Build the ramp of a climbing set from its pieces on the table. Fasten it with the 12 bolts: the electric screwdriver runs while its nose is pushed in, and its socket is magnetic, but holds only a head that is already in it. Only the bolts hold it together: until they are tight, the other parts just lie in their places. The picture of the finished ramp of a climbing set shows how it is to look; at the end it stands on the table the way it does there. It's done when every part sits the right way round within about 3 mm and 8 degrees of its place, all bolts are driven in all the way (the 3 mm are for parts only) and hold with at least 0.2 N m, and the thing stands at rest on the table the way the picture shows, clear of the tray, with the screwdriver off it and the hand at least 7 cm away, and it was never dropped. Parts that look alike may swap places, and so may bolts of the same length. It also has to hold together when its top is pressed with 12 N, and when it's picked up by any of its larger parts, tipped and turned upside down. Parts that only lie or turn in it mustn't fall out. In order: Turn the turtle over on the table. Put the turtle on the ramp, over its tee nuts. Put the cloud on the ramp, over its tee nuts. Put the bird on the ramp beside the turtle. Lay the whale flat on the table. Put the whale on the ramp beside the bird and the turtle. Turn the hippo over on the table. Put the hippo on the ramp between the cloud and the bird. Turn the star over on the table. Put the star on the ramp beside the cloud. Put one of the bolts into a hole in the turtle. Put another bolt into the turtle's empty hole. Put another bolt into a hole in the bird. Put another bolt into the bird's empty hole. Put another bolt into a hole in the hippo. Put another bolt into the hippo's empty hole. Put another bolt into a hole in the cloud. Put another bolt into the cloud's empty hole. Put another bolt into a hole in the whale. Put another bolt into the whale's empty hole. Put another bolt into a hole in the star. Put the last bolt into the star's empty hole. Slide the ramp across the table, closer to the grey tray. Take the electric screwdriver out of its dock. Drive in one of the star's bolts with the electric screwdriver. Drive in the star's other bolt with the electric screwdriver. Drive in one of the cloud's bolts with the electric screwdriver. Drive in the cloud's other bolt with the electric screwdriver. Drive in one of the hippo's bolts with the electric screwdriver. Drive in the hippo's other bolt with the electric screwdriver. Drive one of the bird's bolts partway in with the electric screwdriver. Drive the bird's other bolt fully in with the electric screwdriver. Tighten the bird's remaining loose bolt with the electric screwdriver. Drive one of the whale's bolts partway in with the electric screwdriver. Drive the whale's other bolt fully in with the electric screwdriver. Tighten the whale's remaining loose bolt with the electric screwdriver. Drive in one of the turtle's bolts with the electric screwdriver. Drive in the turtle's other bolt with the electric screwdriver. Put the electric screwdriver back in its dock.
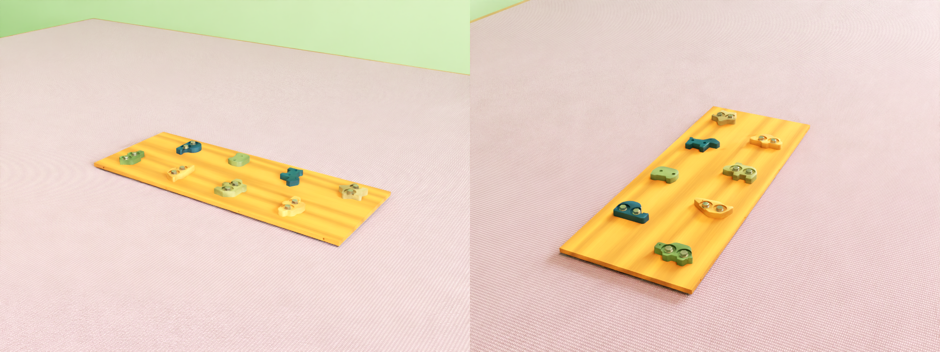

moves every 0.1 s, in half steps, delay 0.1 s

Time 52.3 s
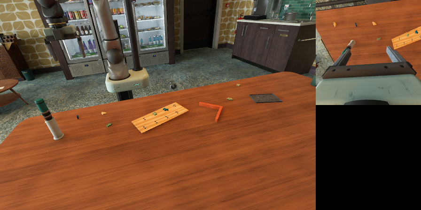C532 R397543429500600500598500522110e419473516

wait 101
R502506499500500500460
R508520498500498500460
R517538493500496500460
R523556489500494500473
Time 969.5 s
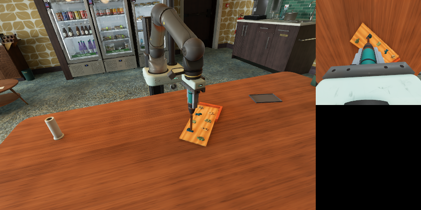C532 R531594393503600502470499595033e504509475

hold
hold
hold
hold
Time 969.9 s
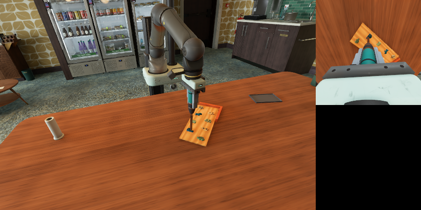C532 R531594393503600502470499595033e504509475

hold
hold
hold
hold
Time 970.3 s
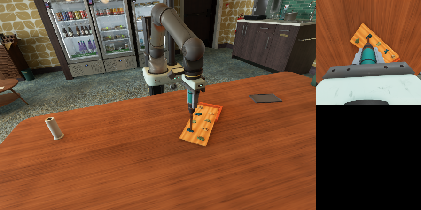C532 R531594393503600502470499595033e504509475

hold
hold
hold
hold
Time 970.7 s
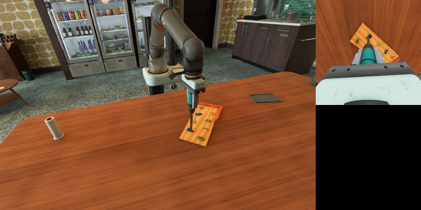C532 R531594393503600502470499595033e504509475

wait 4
R500502500
R500504500
R502508499
R502510499500502500500
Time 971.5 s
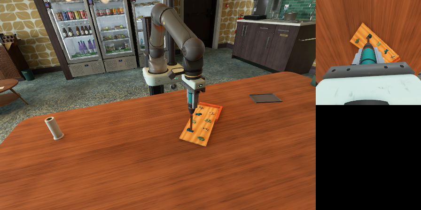C532 R531594393503600502470499595033e504509475

hold
R500508500
hold
hold
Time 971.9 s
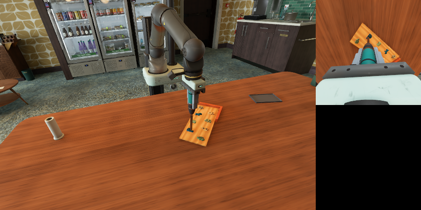C532 R531594393503600502471499596033e504509475

hold
hold
R501508502
hold
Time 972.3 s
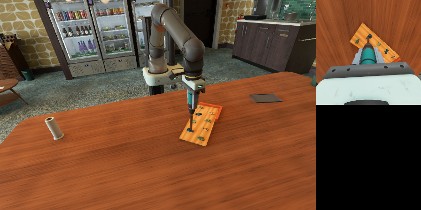C532 R531594393503600502471499596033e504509475

R500508500
R500510500
hold
hold
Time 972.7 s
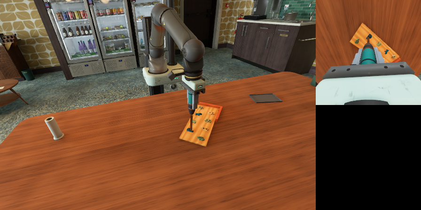C532 R531595393503600501471499596033e504509475

R500506500
R501500502
R501498502
hold
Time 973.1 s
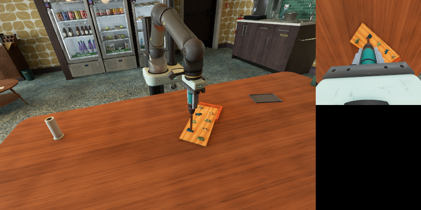C532 R531594393503600501471500596033e504509475

hold
hold
hold
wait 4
R505502504497500502500
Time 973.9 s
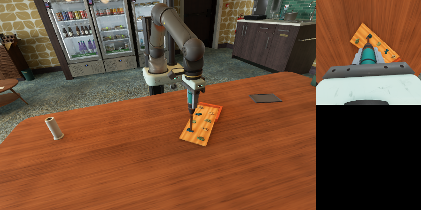C532 R531594393502600501471500596033e504509476

R509504511491502505500
R513504522484502509500
R518506531477500511500
R518506536473500513500
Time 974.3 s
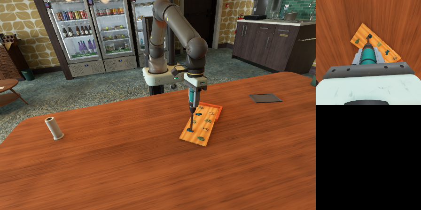C532 R533594397497600491472508596033e506504480

R518508536471500514500
R517512534474500515500
R517512534476500514500
R513502527482500508500
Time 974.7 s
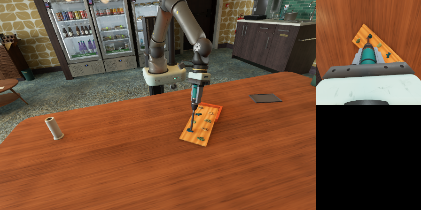C532 R537596404485593468469526591033e515494493

R509488516494502501500
R499482498501524490500
R492484482503550477500
R487490473503570468500
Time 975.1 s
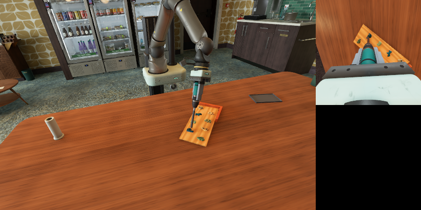C532 R538594406483592466482531593033e519491498

R485492470503582466500
R485494470504586467500
R483494466505588469500
R484494468507588473500
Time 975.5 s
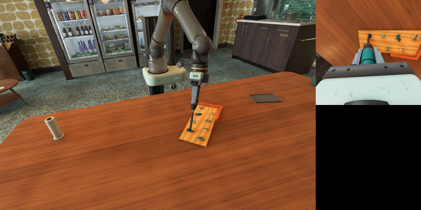C532 R534593400489597478548525584033e518496492

R484492468509590476500
R484492468510590478500
R484492468511590480500
R484494472512578484500
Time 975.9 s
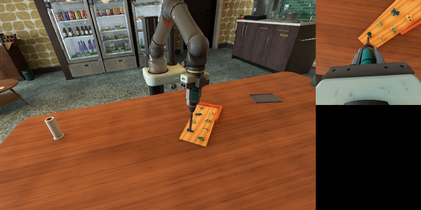C532 R531592392496599491594507534033e517503483

R488496479510562490500
R493498488506538494500
R497498495
hold
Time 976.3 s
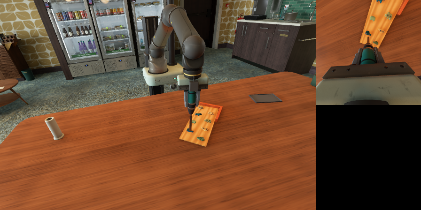C532 R529591389501600498600499495033e516511477

R498496501498500501500
hold
hold
R500500500
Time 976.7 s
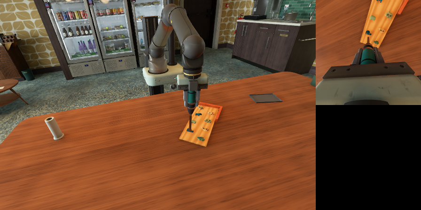C532 R528591389500600497600500495033e516510477

hold
hold
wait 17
R491498505504500495500
R482500513510500490500
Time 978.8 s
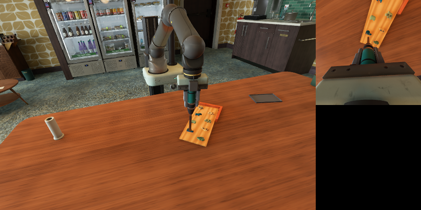C532 R528591389501600497600499496033e516510477

R479502515511500487500
R486508512510500490500
R492510507
R497510502
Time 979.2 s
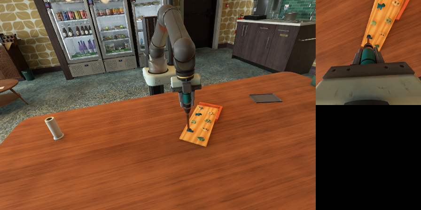C532 R524593391509600505600492495033e511511476

R500502500500498500500
R499500498501492497500
R496500498501488497500
R497500499499484498500
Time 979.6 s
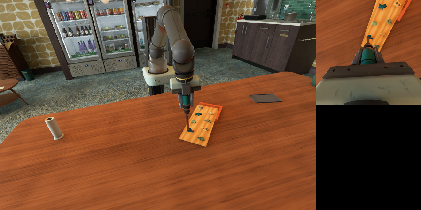C532 R524593391509599505600491499033e511511475

R499500498496464498500
R499500498495440496500
R498498501495426496500
R501498502494418494500
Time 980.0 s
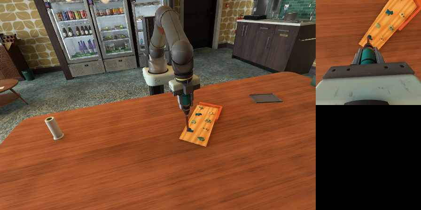C532 R524593391510599506594489533033e508511474

R501498502493416492500
R500498500493416492500
R500498500492416493500
R500498500492416493500
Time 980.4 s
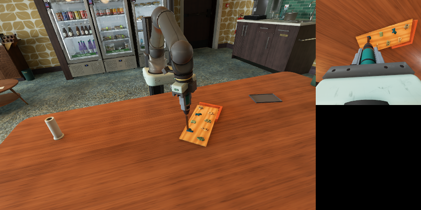C532 R524593391511599508554487583033e504512473

R499498503493416492500
R499498503493416492500
R501498502493426492500e491502496
R501498502493438495500
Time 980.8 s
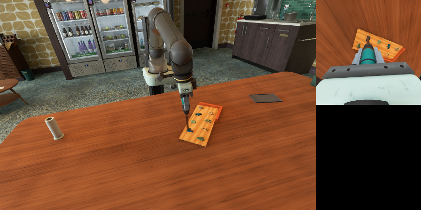C532 R524593391512599509494491599033e499513472

R505498504494462501500
R508496509492486507500
R514496513491498508500
R514496515491500508500
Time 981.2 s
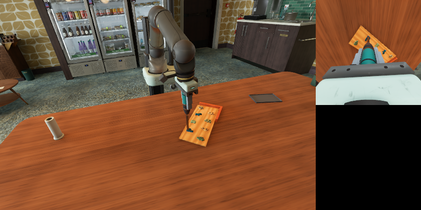C532 R525593393508600506470496595033e500511473

R511498512495500507500
R508498509496500505500
R505500504497500502500
R501500502
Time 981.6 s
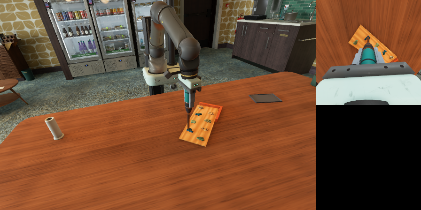C532 R528593395503600502470499596033e503506477

R500502500
hold
hold
hold
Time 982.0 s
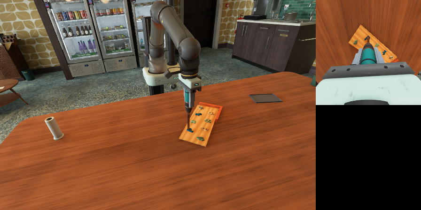C532 R528593395503600501470500596033e503506477

hold
hold
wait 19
R499500498
R498498497500502500500
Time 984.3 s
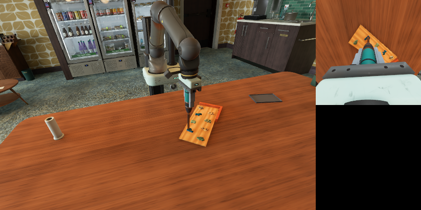C532 R528593395503600501470500596033e503506478

hold
R499500498
hold
R500502500
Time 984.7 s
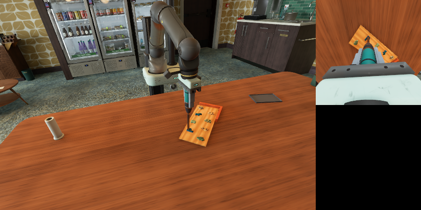C532 R527593395503600501471500596033e503506477

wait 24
R500504500
R502506499
R501508497
R501510497
R499510498500502500500
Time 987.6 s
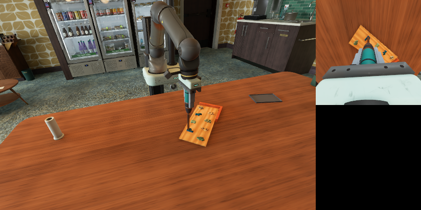C532 R528594395503600501471500596033e503507477

hold
R500508500
hold
hold
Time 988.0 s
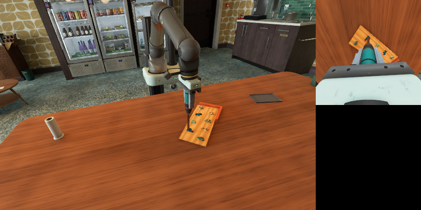C532 R527594395503600502472499596033e503507477

hold
hold
R500508500
hold
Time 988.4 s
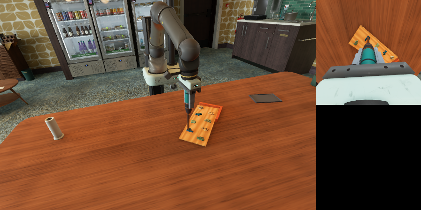C532 R527594395503600501472499596033e503507477

hold
R500510500
R500512500
R500512500
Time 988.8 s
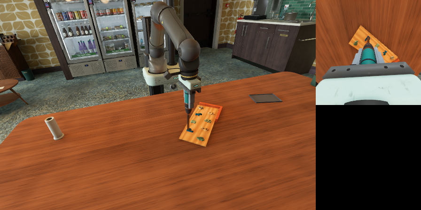C532 R527594395503600501472500596033e503507477

R500514500
R500514500
R500516500
R502518499
